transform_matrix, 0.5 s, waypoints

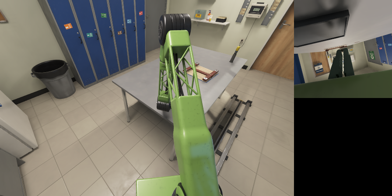R 785 -90 48, 78 -43 -44, 48 87 0, 6. Base. Head -5 42. Camera 24 187 748, 74 -7 -67, -9 -100 0
matrix: -0.388 0.485 0.784 0.785 0.216 0.875 -0.434 -0.090 -0.896 0.001 -0.444 0.048; gripper: 0.006
base: 0.000 0.000 0.000
head: -0.089 0.733

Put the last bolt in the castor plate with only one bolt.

matrix: -0.390 0.484 0.783 0.784 0.217 0.875 -0.432 -0.089 -0.895 0.001 -0.447 0.091; gripper: 0.004
head: -0.086 0.734
